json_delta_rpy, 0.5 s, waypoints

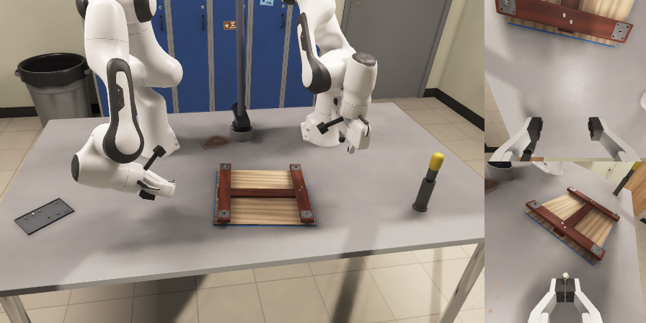R 475 -297 881, -29 82 -49, 86 45 25, 2. L 438 272 963, -1 0 -100, -100 -5 1, 56. Camera 1417 -241 1576, -82 14 -55, 16 99 2

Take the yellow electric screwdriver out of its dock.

{"right": {"position": {"x": 16.9, "y": 114.4, "z": 17.9}, "rotation": {"roll": 11.9, "pitch": 18.1, "yaw": -3.2}, "grip": 0.00}, "left": {"position": {"x": 46.5, "y": 105.3, "z": 27.6}, "rotation": {"roll": 0.2, "pitch": -0.1, "yaw": 2.9}}}
